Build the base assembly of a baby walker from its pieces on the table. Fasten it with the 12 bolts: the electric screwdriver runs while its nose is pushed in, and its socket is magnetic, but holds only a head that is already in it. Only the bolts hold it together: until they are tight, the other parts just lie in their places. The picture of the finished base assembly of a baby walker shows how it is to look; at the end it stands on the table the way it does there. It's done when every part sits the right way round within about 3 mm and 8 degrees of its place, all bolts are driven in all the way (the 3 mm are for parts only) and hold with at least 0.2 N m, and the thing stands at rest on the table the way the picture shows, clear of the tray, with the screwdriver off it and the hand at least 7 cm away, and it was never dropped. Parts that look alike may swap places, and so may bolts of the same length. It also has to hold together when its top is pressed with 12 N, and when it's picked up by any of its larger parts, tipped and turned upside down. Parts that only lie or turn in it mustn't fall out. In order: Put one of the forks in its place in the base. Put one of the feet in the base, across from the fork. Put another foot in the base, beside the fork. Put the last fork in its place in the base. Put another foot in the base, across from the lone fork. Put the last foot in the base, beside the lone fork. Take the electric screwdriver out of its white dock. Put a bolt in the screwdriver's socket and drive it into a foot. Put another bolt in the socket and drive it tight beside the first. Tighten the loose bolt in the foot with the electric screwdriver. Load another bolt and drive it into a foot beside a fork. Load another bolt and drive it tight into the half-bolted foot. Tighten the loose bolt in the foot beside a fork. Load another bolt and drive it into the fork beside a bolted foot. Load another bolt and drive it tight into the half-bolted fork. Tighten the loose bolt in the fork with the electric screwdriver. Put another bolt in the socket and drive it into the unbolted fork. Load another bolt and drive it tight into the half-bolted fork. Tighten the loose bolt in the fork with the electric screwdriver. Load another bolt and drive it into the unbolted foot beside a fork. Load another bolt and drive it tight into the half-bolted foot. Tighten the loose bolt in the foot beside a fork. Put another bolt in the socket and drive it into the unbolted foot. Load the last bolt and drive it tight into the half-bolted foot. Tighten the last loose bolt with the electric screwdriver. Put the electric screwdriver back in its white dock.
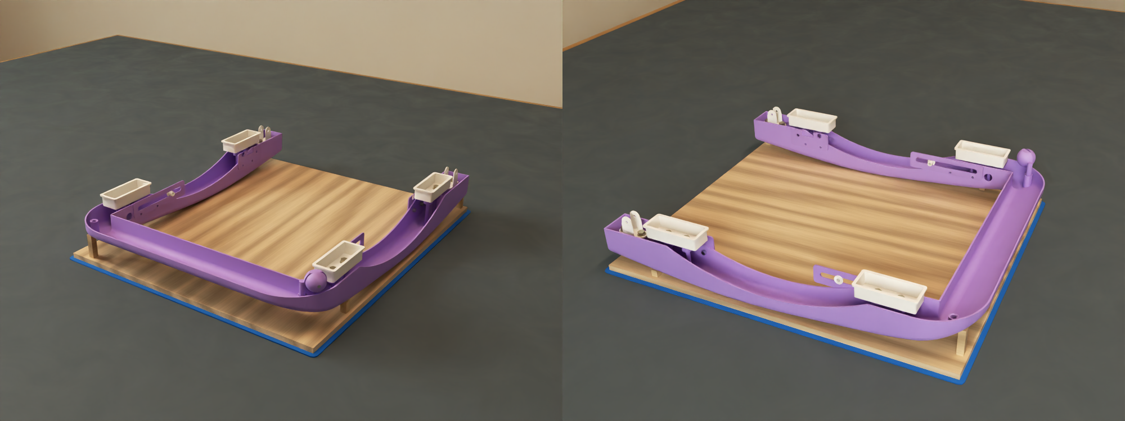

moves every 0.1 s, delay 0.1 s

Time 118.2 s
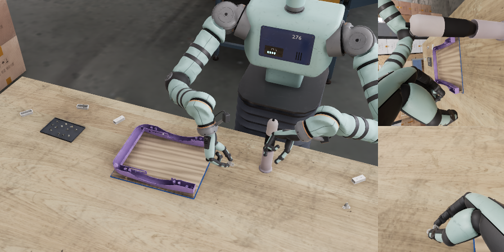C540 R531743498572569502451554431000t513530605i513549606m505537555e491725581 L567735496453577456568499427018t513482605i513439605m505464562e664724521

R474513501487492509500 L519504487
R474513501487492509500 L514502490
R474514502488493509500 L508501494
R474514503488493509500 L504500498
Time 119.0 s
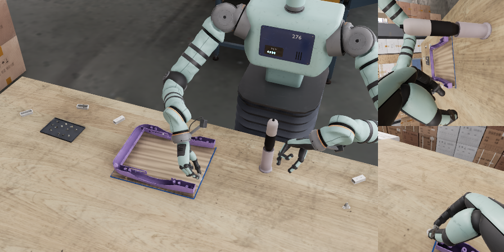C540 R507757498553584489463511408000t513530605i513549606m505537555e488733597 L575738490454577456568499427018t513482605i513439605m505464562e670723523

R486512502494497505500
R492509501496498503500
R496507501498499502500
R500503501
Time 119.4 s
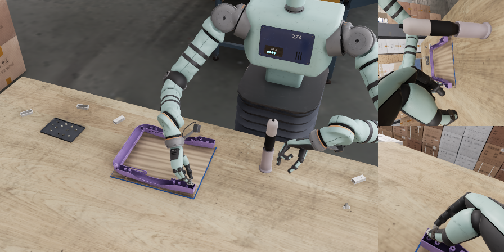C540 R502763498548586484467501406000t513530605i513549606m505537555e488735601 L575738490454577456568499427018t513482605i513439605m505464562e670723523

R501500501
hold
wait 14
R500499502499500500500
R500500502498500502500
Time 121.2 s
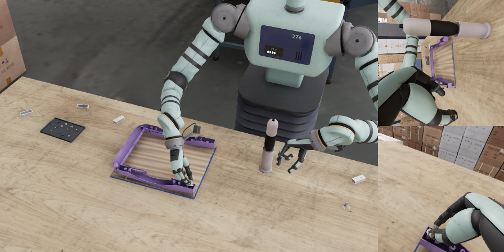C540 R502764498547586484467501406000t513530605i513549606m505537555e488736601 L575738490454577456568499427018t513482605i513439605m505464562e670723523

R500501502497501504500
R500503502496502505500
R500505502496503505500
R501504502
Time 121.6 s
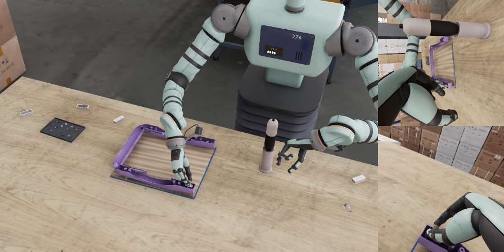C540 R501765498542588479465494407000t513530605i513549606m505537555e489738603 L575738490454577456568499427018t513482605i513439605m505464562e670723523

R501503501499501501500
R500502501
hold
hold
